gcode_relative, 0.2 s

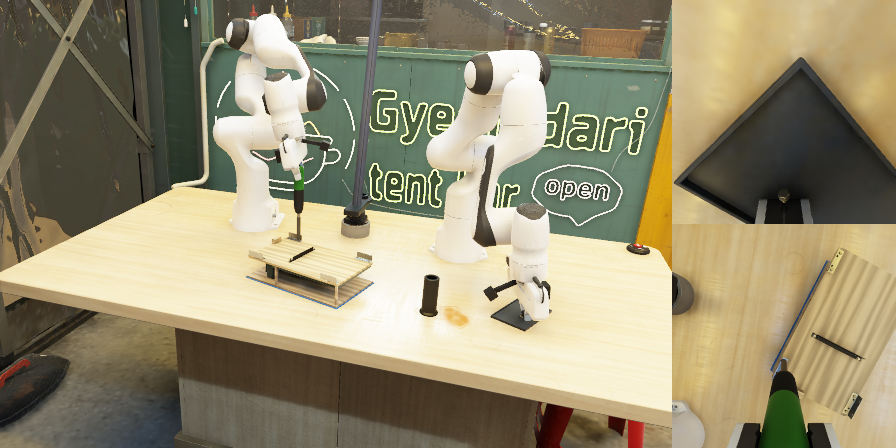R 295 -101 278, -3 24 -97, 98 18 1, 30. L 427 568 16, -4 10 -99, -95 -32 0, 2. Camera 1814 462 717, -90 -27 -34, -29 96 3

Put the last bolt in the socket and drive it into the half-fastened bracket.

T1 G91 G1 X0.7 Y0.1 Z0.0 A0.0 B0.0 C0.0 S0.0
T2 G91 G1 X0.0 Y0.0 Z0.0 A0.0 B0.0 C0.0 S0.1
